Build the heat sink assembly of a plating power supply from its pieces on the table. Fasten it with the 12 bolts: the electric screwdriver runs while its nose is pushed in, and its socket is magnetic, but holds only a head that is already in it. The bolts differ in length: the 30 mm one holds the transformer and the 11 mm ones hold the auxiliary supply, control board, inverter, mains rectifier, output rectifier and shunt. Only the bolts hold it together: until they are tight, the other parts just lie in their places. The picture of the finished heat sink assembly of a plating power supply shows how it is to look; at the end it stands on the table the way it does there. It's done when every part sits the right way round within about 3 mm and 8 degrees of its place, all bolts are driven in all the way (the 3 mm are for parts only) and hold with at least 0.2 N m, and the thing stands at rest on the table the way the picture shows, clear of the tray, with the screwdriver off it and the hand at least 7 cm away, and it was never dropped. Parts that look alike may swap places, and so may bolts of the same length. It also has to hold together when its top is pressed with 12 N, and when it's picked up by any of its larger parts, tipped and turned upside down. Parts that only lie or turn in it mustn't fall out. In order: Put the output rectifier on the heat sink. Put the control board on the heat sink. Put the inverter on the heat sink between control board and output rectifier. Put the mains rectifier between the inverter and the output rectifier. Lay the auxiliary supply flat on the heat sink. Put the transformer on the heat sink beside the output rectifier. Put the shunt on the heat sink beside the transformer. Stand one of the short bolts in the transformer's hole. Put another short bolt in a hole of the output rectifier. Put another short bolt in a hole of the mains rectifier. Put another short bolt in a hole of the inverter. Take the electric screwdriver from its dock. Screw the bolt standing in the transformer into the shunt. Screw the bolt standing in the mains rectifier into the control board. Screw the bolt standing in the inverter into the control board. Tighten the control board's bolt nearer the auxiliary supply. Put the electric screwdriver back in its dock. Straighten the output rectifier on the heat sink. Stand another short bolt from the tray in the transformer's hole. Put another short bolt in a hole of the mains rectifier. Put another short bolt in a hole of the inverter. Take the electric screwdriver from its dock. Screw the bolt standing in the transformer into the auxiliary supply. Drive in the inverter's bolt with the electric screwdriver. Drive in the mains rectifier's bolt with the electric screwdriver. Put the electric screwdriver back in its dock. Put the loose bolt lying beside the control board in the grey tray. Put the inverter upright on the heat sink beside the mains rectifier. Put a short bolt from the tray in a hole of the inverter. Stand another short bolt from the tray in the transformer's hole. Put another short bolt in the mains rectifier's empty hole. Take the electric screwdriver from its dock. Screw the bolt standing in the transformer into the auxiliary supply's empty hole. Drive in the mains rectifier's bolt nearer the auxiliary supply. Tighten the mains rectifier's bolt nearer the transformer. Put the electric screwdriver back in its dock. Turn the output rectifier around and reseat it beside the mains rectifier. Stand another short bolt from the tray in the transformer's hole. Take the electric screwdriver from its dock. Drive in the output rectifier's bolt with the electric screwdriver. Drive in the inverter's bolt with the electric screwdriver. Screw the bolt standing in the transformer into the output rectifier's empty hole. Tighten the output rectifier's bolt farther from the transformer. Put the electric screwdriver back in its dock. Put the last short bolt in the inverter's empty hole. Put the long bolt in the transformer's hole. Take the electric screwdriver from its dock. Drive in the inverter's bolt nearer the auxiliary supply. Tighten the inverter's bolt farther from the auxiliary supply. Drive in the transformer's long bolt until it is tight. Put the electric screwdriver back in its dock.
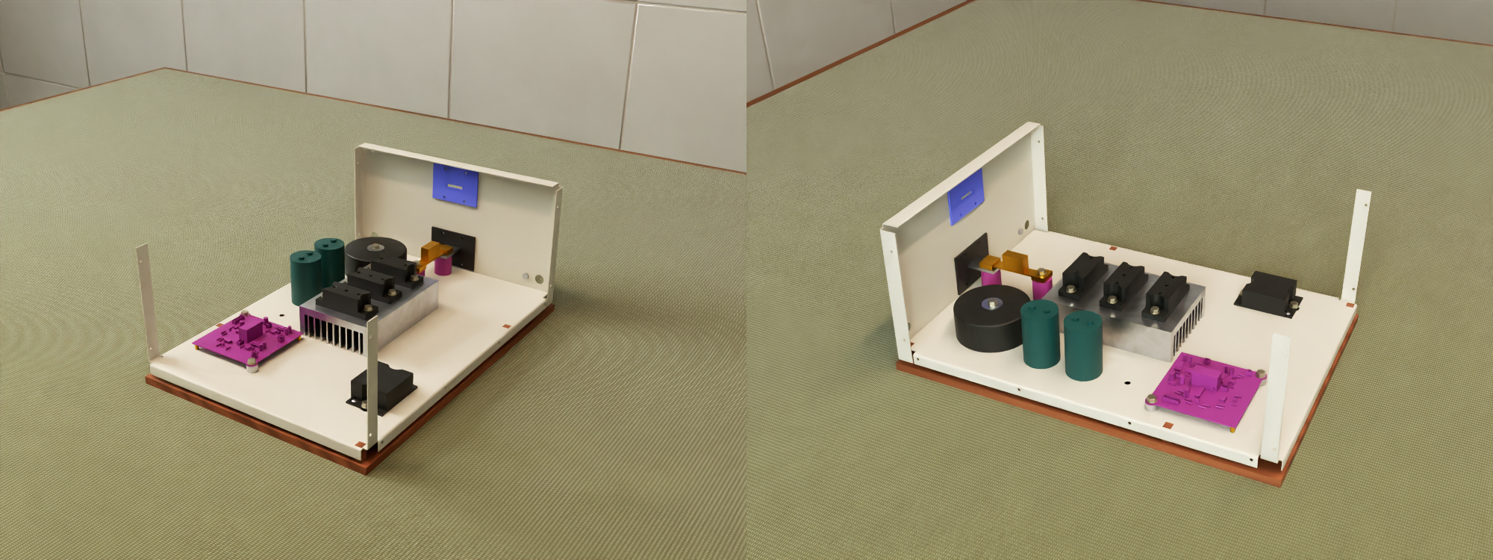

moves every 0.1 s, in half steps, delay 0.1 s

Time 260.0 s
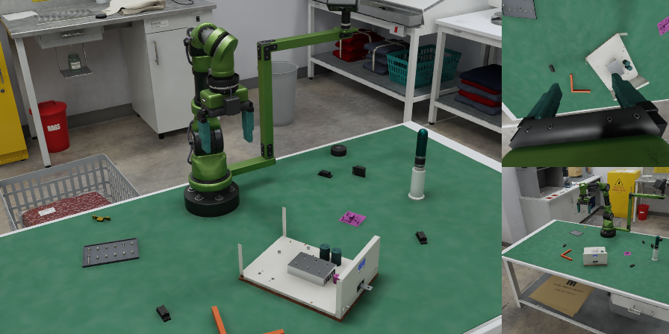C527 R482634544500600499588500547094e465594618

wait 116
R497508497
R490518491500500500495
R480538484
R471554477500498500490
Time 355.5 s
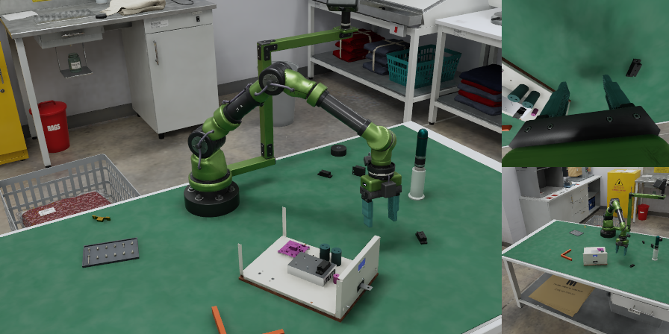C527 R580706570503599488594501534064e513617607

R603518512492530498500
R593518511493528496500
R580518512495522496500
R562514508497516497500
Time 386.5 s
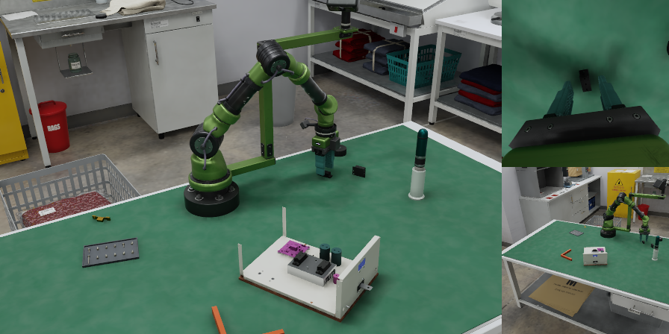C527 R552720670500600500558500582048e512611628

R498510499
R499506502500500500495
R500502500
R500500500500500500495
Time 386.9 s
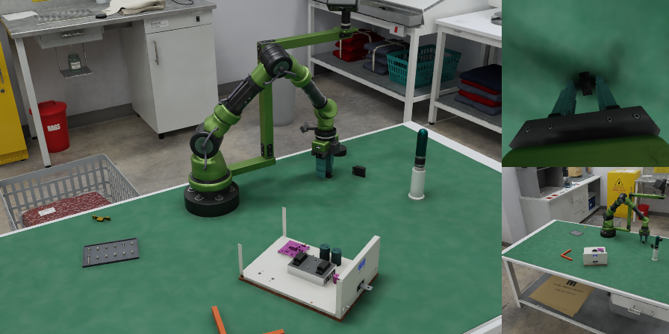C527 R552723670500600500558500582038e513612629

hold
hold
hold
R501498502
hold
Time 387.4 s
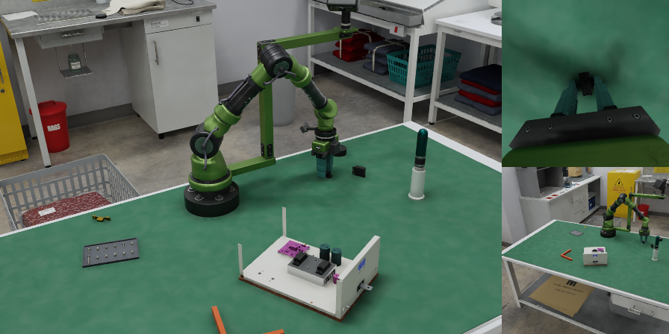C527 R552723670500600499558500582033e513612629

R501500502500500500503
hold
hold
hold
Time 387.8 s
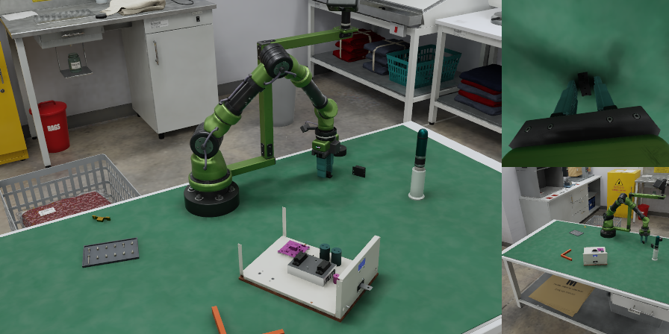C527 R552723670500600499558500582035e514612629

R500500500500500500495
hold
hold
R500500500500500500505
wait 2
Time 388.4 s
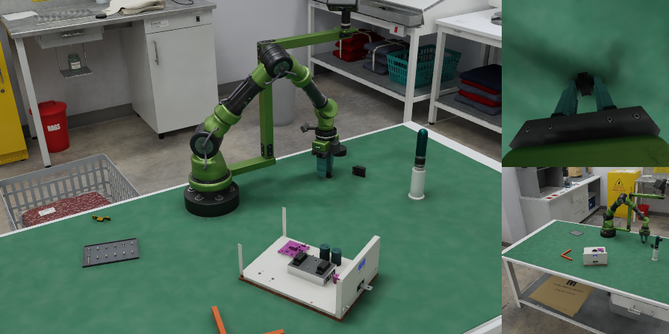C527 R552723670500600499558500582031e514612629

R500500500500500500495
hold
R500500500500500500495
hold
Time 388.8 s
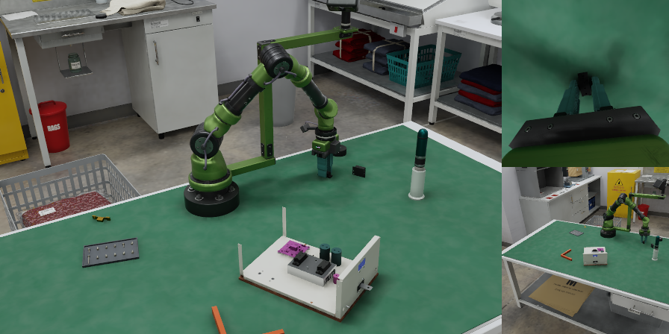C527 R552723670500600499558500582026e514612629

R500500500500500500495
hold
R500500500500500500495
hold
R500500500500500500495
R500500500500500500504
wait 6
R500494500
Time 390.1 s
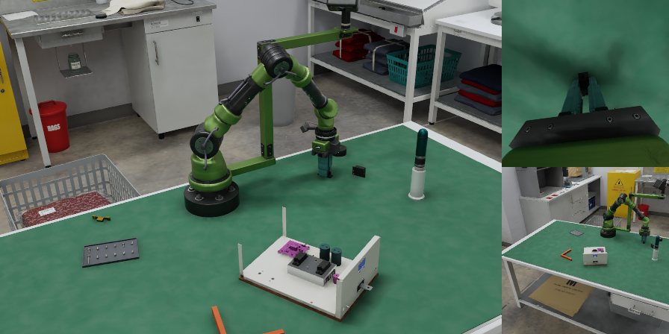C527 R552723670500600499558500582017e514612629

R501488498
R498482487500504500500
R494478471500510500500
R491480447500518500500
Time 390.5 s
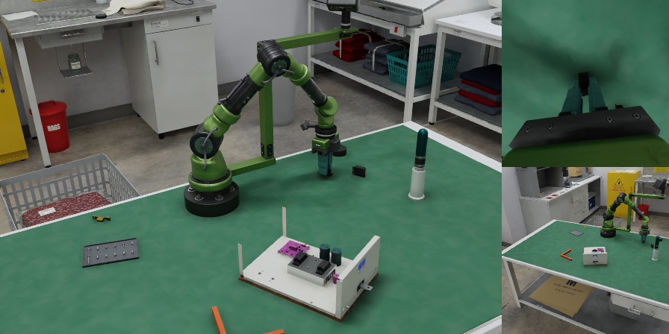C527 R552720668501600500559500581017e512611629

R487484425500526500500
R483488411500530500500
R483488405500532500500
R484488401499534502500
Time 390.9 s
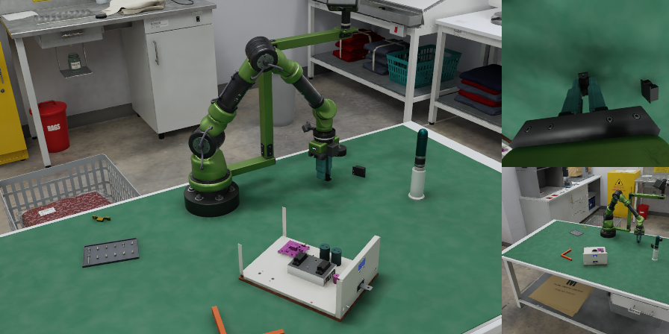C527 R549716652501600500574499568017e504605623

R486488400499534502500
R488490402500534500500
R490490407500534500500e469490472
R490490409500534500500
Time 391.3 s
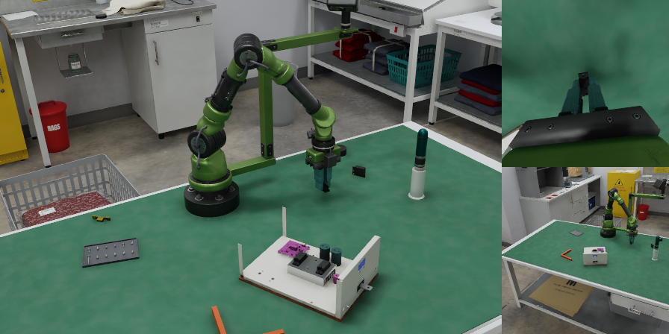C527 R546714631501600500588499547017e495601617

R489488411498536499500
R487488411498534501500
R484488407499532502500
R481492404500530500500
